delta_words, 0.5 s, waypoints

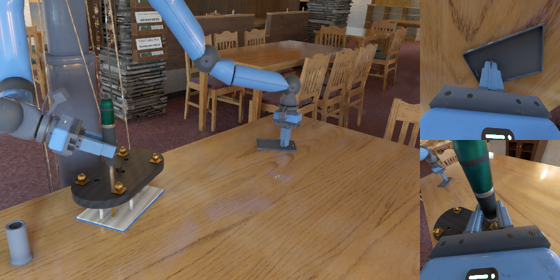R -217 354 795, 91 38 17, 19 0 -98, 30. L 306 558 1346, 1 100 -2, -82 1 58, 2. Base. Camera 573, 1 38 92, 100 -3 0

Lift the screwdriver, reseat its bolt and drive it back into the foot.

R right 1 down 7 tipleft 1 close 30 L down 1 near 1 tipaway 0 close 2
